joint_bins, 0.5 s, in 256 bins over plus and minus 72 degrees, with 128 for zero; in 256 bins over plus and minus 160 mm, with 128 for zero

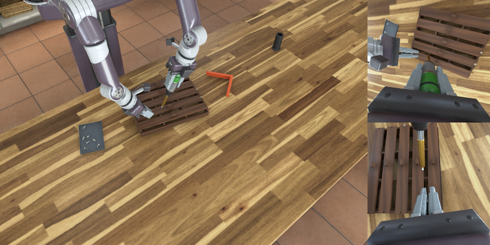R joints -10 93 -10 82 79 33 25, 482 8 88, 2 54 -84, 100 0 2, 8. L joints -1 59 19 69 25 45 -20, 498 113 215, -17 -30 -94, 0 95 -30, 33. Torso joints 891. Base. Camera 1247 -292 1022, -54 33 -77, 51 86 1

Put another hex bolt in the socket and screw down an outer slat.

119 140 125 107 112 128 157 25 138 125 128 130 103 117 139 4 128 128 128 128
